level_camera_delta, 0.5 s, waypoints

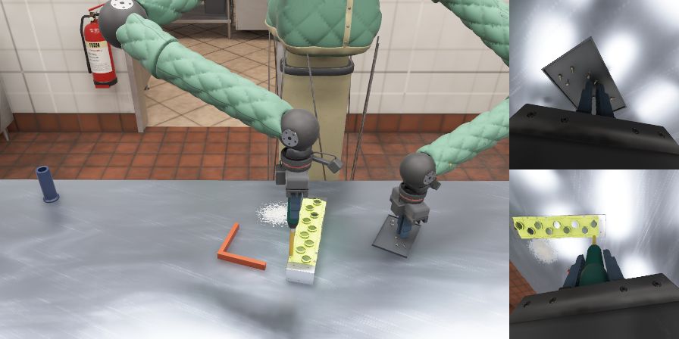R 90 673 833, 1 100 0, -2 0 -100, 34. L 407 857 955, 0 100 0, 28 0 -96, 8. Base. Camera 877, 0 56 83, 100 0 0

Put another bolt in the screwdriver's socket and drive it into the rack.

R501503501500500500466 L500505500500500500494 B500500500
